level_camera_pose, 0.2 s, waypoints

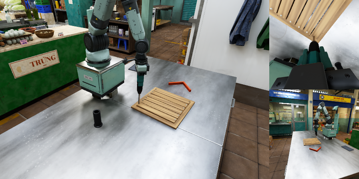R 43 465 823, 0 100 0, 15 0 -99, 32. Camera 649, 1 53 85, 100 -2 0
R511616456500600500515500401032

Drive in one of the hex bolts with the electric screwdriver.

R511616456500600500515500401022
